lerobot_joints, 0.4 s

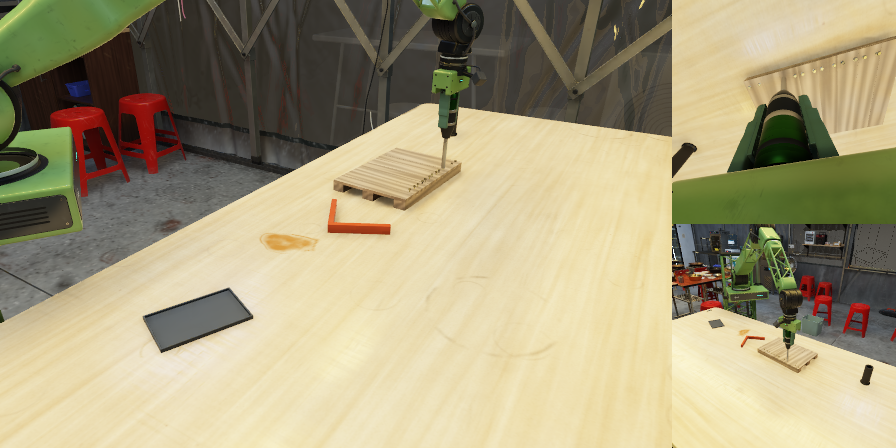R joints -4 55 77 0 47 -114, 1025 61 146, 0 0 -100, -88 -47 0, 37. Torso joints 688. Base. Camera 241 -951 506, 38 81 -45, 91 -43 0
{"j1.pos": -3.7, "j2.pos": 55.3, "j3.pos": 77.1, "j4.pos": -0.3, "j5.pos": 47.1, "j6.pos": -114.5, "grip.pos": 36, "t1.pos": 688.3, "forward.pos": 0.0, "left.pos": 0.0, "turn_left.pos": 0.0}

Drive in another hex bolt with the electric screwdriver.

{"j1.pos": -3.6, "j2.pos": 55.6, "j3.pos": 76.8, "j4.pos": -0.1, "j5.pos": 47.6, "j6.pos": -114.6, "grip.pos": 0, "t1.pos": 688.1, "forward.pos": 0.1, "left.pos": 0.1, "turn_left.pos": 0.0}
